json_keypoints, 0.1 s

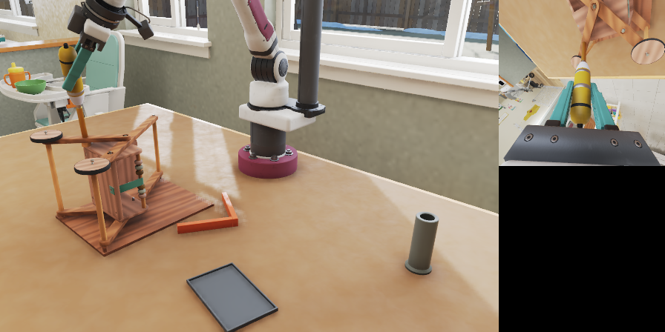R 514 -47 1092, 28 -54 -79, 48 79 -38, 32. Camera 865 758 1261, -66 -64 -40, -69 72 0
{"arm": {"points": [481.1, 17.9, 1186.7, 501.7, -67.8, 1101.3, 526.6, -27.0, 1081.9]}}

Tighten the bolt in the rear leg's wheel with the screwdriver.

{"arm": {"points": [486.0, 24.3, 1184.8, 512.3, -51.3, 1094.8, 522.1, -34.7, 1086.2]}}
